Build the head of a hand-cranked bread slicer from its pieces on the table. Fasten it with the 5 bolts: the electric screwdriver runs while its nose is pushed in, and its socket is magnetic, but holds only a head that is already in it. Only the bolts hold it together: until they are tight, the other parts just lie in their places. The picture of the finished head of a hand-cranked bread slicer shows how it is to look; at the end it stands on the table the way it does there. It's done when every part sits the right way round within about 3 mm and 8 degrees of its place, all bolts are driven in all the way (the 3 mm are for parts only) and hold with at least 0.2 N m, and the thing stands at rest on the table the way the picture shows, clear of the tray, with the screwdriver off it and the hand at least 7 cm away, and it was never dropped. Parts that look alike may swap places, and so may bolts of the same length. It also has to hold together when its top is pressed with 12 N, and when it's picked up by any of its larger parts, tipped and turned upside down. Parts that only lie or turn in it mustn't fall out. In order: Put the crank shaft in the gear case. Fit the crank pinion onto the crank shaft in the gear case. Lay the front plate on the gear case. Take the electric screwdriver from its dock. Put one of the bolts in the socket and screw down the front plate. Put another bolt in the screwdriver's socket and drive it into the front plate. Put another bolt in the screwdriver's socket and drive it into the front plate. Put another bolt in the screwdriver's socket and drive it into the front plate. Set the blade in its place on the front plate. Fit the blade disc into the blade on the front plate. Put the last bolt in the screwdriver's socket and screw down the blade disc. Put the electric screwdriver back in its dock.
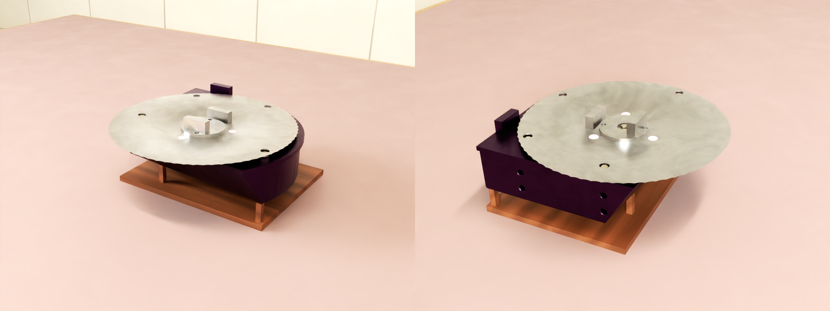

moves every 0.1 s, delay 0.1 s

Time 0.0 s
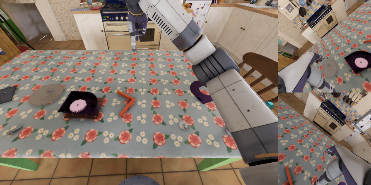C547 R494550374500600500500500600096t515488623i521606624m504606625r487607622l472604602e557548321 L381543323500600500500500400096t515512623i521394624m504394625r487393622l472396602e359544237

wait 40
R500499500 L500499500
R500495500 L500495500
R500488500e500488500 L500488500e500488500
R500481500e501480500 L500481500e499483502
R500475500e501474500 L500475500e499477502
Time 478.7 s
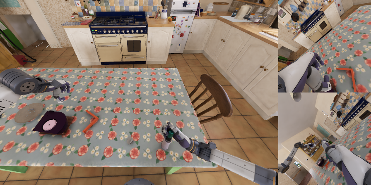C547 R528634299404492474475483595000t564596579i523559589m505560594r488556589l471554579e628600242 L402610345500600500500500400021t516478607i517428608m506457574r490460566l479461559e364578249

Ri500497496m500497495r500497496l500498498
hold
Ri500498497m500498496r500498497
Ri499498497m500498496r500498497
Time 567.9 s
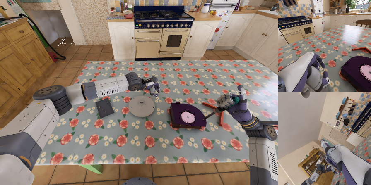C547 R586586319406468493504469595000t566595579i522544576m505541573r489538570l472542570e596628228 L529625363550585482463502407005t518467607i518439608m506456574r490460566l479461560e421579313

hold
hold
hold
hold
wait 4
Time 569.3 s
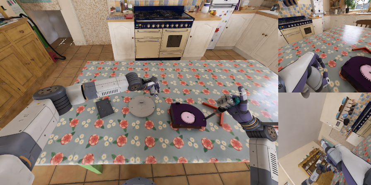C547 R587587319406468493504469595000t566595579i522544576m505541573r489538570l472542570e596628227 L529625363550585482463502407005t518467607i518439608m506456574r490460566l479461560e421579313

hold
hold
hold
hold
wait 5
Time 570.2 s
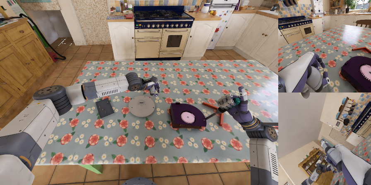C547 R587587319406468493504469595000t566595579i522544576m505541573r489538570l472542570e596628228 L529625363550585482463502407005t518467607i518439608m506456574r490460566l479461560e421579313

hold
hold
hold
hold
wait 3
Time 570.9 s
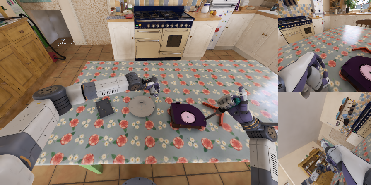C547 R587587319406468493504469595000t566595579i522544576m505541573r489538570l472542570e596628228 L529625363550585482463502407005t518467607i518439608m506456574r490460566l479461560e421579313

hold
hold
hold
hold
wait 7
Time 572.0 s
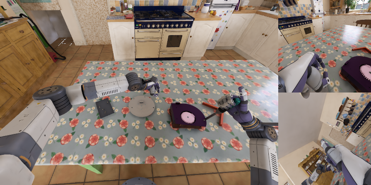C547 R587587319406468493504469595000t566595579i522544576m505541573r489538570l472542570e596628228 L529625363550585482463502407005t518467607i518439608m506456574r490460566l479461560e421579313

hold
hold
hold
hold
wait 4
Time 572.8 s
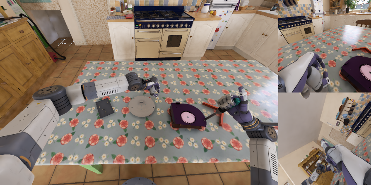C547 R587587319406468493504469595000t566595579i522544576m505541573r489538570l472542570e596628228 L529625363550585482463502407005t518467607i518439608m506456574r490460566l479461560e421579313

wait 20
R499501500
R499502500
R499503500
R499503499
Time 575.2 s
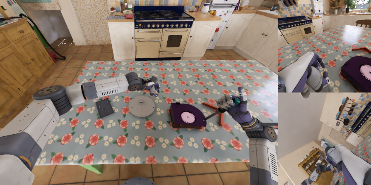C547 R587588319406468493504469595000t566595579i522544576m505541573r489538570l472542570e596629228 L529625363550585482463502407005t518467607i518439608m506456574r490460566l479461560e421579313

hold
R500501500
hold
hold
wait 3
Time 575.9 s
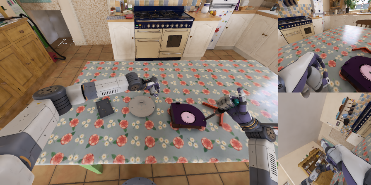C547 R587589319405468493503469595000t567595579i522544576m505541573r489538570l472542570e596629228 L529624363550585482463502407005t518467607i518439608m506456574r490460566l479461560e421579313

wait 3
R501500500
R501500499
R502499499
hold
R501499498
R501500498
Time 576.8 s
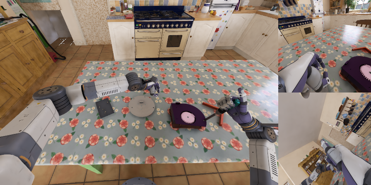C547 R587589318406468493504469595000t567595579i522544576m505541573r489538570l472542570e596629227 L529625363550585482463502407005t518467607i518439608m506456574r490460566l479461560e420579313

hold
R502500499
hold
R502500499
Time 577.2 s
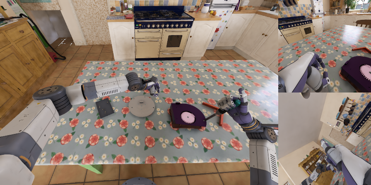C547 R588589318406468493503469595000t567595579i522544576m505541573r489538570l472542570e596629227 L529624363550585482463502407005t518467607i518439608m506456574r490460566l479461560e421579313

R501500499499501499500
R496500502497501497500
R491499506496500494500
R488500509495500493500
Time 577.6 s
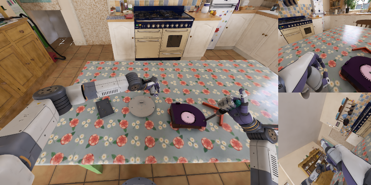C547 R588589318405468494504470595000t567595579i522544576m505541573r489538570l472542570e596629227 L529625363550585482463502407005t518467607i518439608m506456574r490460566l479461560e421579313

R487500510494500493500
R487501510494500492500
R488501509495500492500
R490501507496501494500
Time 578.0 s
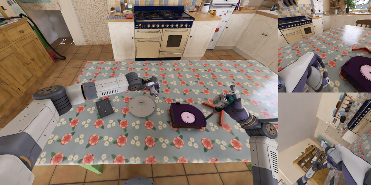C547 R582590322403477495501477597000t567595579i522544576m505541573r489538570l472542570e599627227 L529625363550585482463502407005t518467607i518439608m506456574r490460566l479461560e421579313

R493501505497501496500
R496500503r500501495
R498500501
hold
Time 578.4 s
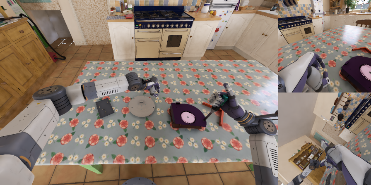C547 R579590325402482497500481598000t567595579i522544576m505541573r489538570l472541570e601625227 L529625363550585482463502407005t518467607i518439608m506456574r490460566l479461560e421579313

hold
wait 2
Re471518517
hold
hold
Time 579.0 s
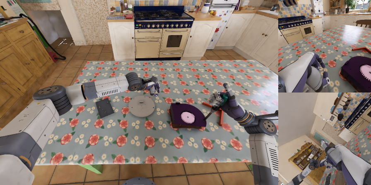C547 R579590325402482497500481598000t567595579i522544576m505541573r489538570l472541570e597628230 L529624363550585482463502407005t518467607i518439608m506456574r490460566l479461560e420579313

hold
hold
hold
hold
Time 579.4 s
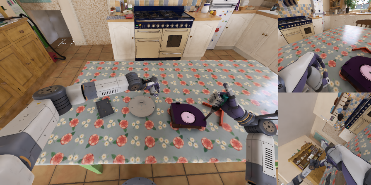C547 R579590325402482497500481598000t567595579i522544576m505541573r489538570l472541570e594630232 L529624363550585482463502407005t518467607i518439608m506456574r490460566l479461560e420579313

hold
hold
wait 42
R500501500
R499502500
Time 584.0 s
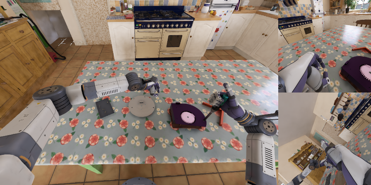C547 R579590325402482497500481598000t567595579i522544576m505541573r489538570l472541570e594630231 L529624363550585482463502407005t518467607i518439608m506456574r490460566l479461560e421579313

R499502500
R499503499
hold
R500504500
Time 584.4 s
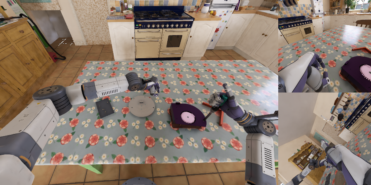C547 R579591325402483497500480598000t567594579i522544576m505541573r489538570l472541570e594630232 L529624363550585482463502407005t518467607i518439608m506456574r490460566l479461560e421579313

R500505501
R500506501
R501506500
hold
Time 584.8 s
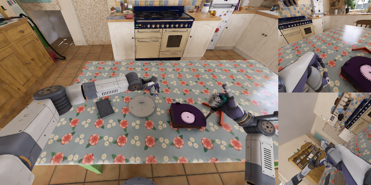C547 R579592325401484497500480598000t567594579i522544576m505541573r489538570l472541570e594630232 L529624363550585482463502407005t518467607i518439608m506456574r490460566l479461560e421579313

hold
Rm500501494r500501495
R502504500
Rl500500497
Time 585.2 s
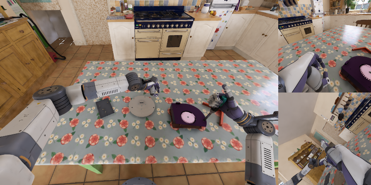C547 R579592325401484496499480598000t567594579i522544576m505541573r489538570l472541570e594630232 L529624363550585482463502407005t518467607i518439608m506456574r490460566l479461560e421579313

hold
hold
R501505501
R501505501499500501500
